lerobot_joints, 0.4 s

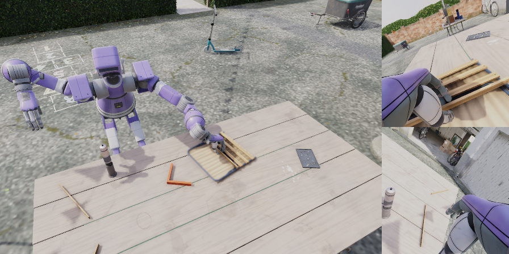R joints 72 125 -7 114 121 -72 16, 369 -383 381, 0 0 -100, 100 0 0, 96, tips 15 -12 123, 21 106 124, 4 106 125, -13 107 122. L joints 94 40 -50 65 17 -104 114, 628 454 42, 20 13 -97, 22 -97 -9, 17, tips 15 -31 124, 24 -63 125, 7 -63 125, -10 -40 66. Torso joints 308. Base. Camera 1460 -104 1063, -70 31 -64, 42 91 -1
{"right_j1.pos": 72.3, "right_j2.pos": 124.8, "right_j3.pos": -7.3, "right_j4.pos": 113.6, "right_j5.pos": 120.9, "right_j6.pos": -72.2, "right_j7.pos": 16.0, "right_grip.pos": 100, "right_thumb_x.pos": 15.0, "right_thumb_y.pos": -12.0, "right_thumb_z.pos": 123.1, "right_index_x.pos": 21.1, "right_index_y.pos": 105.7, "right_index_z.pos": 124.2, "right_middle_x.pos": 4.0, "right_middle_y.pos": 106.2, "right_middle_z.pos": 125.3, "right_ring_x.pos": -12.5, "right_ring_y.pos": 106.7, "right_ring_z.pos": 121.6, "left_j1.pos": 93.6, "left_j2.pos": 40.0, "left_j3.pos": -50.2, "left_j4.pos": 65.3, "left_j5.pos": 17.4, "left_j6.pos": -104.0, "left_j7.pos": 114.1, "left_grip.pos": 18, "left_thumb_x.pos": 15.0, "left_thumb_y.pos": -31.1, "left_thumb_z.pos": 123.8, "left_index_x.pos": 23.9, "left_index_y.pos": -63.1, "left_index_z.pos": 124.9, "left_middle_x.pos": 6.6, "left_middle_y.pos": -62.9, "left_middle_z.pos": 125.1, "left_ring_x.pos": -9.8, "left_ring_y.pos": -40.2, "left_ring_z.pos": 65.5, "t1.pos": 308.1, "forward.pos": 0.0, "left.pos": 0.0, "turn_left.pos": 0.0}

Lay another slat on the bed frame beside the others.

{"right_j1.pos": 72.3, "right_j2.pos": 124.8, "right_j3.pos": -7.3, "right_j4.pos": 113.6, "right_j5.pos": 120.9, "right_j6.pos": -72.2, "right_j7.pos": 16.0, "right_grip.pos": 100, "right_thumb_x.pos": 14.9, "right_thumb_y.pos": -11.9, "right_thumb_z.pos": 123.1, "right_index_x.pos": 21.1, "right_index_y.pos": 105.6, "right_index_z.pos": 124.3, "right_middle_x.pos": 3.9, "right_middle_y.pos": 106.2, "right_middle_z.pos": 125.3, "right_ring_x.pos": -12.6, "right_ring_y.pos": 106.7, "right_ring_z.pos": 121.6, "left_j1.pos": 94.0, "left_j2.pos": 39.4, "left_j3.pos": -50.2, "left_j4.pos": 65.6, "left_j5.pos": 17.2, "left_j6.pos": -104.9, "left_j7.pos": 114.2, "left_grip.pos": 20, "left_thumb_x.pos": 15.0, "left_thumb_y.pos": -29.0, "left_thumb_z.pos": 123.8, "left_index_x.pos": 23.9, "left_index_y.pos": -64.7, "left_index_z.pos": 124.9, "left_middle_x.pos": 6.6, "left_middle_y.pos": -64.9, "left_middle_z.pos": 125.1, "left_ring_x.pos": -9.9, "left_ring_y.pos": -40.2, "left_ring_z.pos": 65.6, "t1.pos": 308.1, "forward.pos": 0.0, "left.pos": 0.0, "turn_left.pos": 0.0}
